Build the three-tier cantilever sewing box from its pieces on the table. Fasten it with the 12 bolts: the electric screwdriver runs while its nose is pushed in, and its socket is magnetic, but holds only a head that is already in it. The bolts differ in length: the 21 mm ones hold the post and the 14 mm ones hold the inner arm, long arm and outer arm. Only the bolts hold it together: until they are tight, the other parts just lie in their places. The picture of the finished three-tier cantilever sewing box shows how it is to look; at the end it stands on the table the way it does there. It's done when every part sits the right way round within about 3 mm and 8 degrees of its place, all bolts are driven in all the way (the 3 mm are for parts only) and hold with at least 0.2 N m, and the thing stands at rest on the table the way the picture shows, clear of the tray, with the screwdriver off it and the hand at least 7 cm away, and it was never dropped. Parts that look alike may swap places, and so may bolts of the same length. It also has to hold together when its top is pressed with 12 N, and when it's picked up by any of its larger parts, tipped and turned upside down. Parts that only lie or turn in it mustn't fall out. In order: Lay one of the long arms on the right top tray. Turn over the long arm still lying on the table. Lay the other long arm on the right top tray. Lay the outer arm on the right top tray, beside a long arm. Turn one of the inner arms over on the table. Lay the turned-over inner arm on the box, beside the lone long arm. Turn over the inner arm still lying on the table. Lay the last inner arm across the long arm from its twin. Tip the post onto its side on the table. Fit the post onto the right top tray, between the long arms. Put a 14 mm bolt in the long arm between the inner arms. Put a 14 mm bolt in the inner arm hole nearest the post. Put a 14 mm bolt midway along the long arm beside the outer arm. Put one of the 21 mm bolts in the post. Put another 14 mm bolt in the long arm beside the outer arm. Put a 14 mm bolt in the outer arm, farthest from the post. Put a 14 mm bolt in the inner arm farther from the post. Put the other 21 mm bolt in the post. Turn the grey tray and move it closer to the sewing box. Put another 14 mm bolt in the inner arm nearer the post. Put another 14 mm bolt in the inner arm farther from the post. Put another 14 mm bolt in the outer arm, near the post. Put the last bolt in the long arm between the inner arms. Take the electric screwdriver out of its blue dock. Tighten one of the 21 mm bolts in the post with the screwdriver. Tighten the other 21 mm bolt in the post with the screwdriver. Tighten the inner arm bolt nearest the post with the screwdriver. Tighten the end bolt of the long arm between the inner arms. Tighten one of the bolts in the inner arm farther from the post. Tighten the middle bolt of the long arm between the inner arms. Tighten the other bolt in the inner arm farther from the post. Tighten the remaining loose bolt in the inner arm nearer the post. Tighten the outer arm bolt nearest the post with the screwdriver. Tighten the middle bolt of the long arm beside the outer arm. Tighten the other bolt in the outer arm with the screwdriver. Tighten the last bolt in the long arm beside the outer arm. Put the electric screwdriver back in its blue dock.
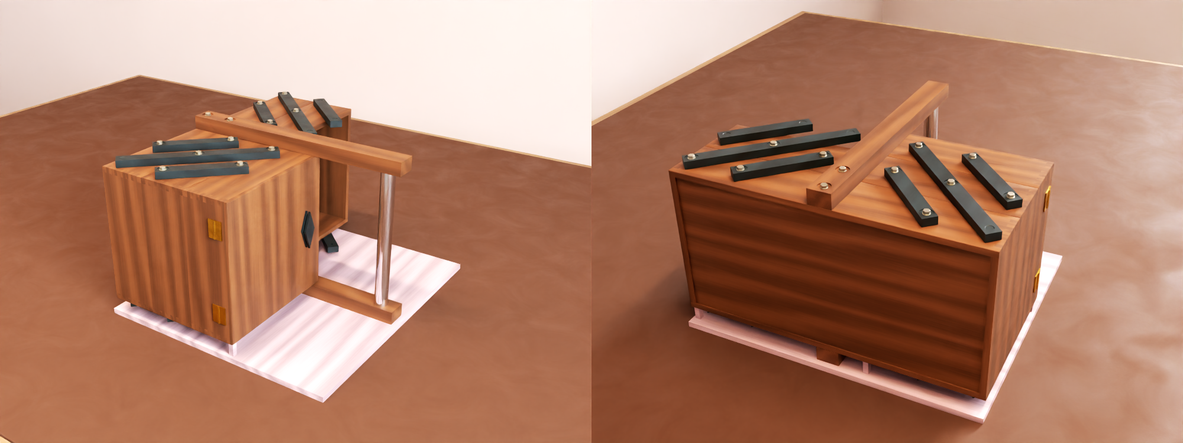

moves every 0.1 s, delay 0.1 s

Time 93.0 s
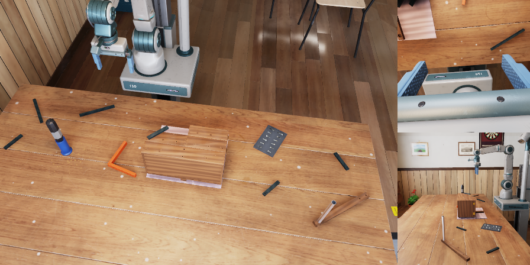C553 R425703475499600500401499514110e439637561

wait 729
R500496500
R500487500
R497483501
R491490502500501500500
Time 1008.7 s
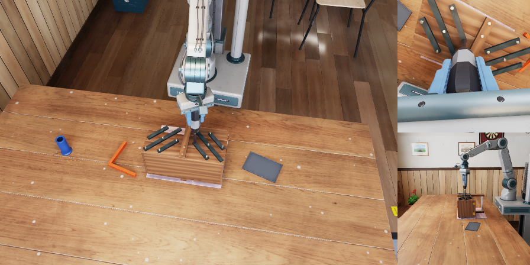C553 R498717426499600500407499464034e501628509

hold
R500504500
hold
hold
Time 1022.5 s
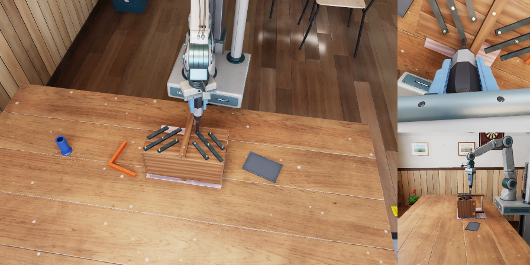C553 R500716439499600500407499464034e501625521

R500503500
hold
R500503500
R500504500
hold
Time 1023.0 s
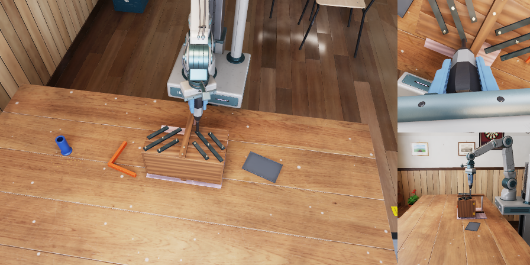C553 R500716439499600500407499464034e501625521

R500504500
hold
hold
hold
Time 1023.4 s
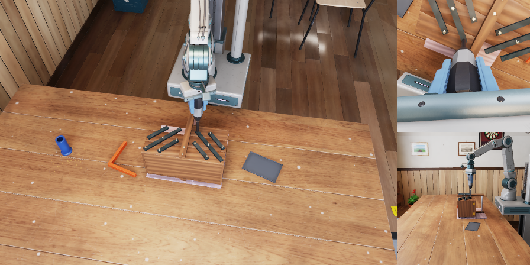C553 R500716439499600500407499464034e501625521

hold
hold
hold
hold
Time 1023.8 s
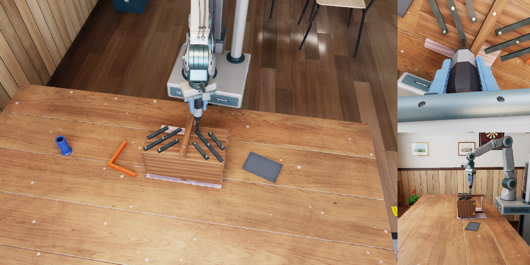C553 R500716439499600500407499464034e501625521

R500503500
hold
R500504500
hold
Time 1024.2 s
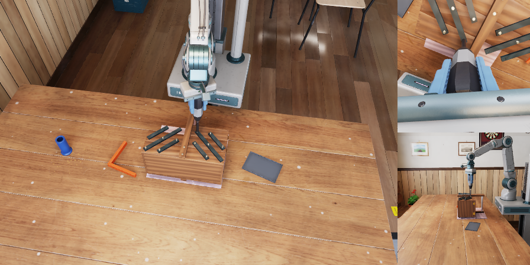C553 R500717439499600500407499464034e501625521

hold
hold
hold
hold
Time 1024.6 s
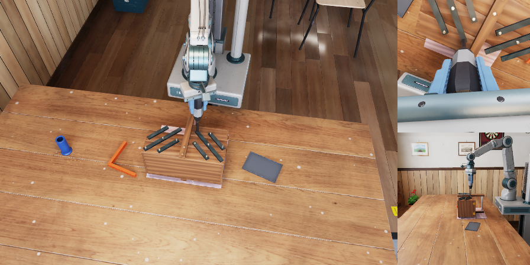C553 R500717439499600500407499464034e501625521

hold
hold
hold
hold
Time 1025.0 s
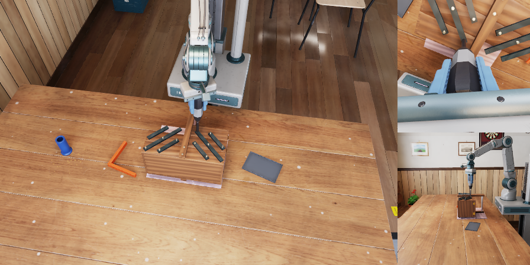C553 R500717439499600500407499464034e501625521

R500503500
hold
R500504500
hold
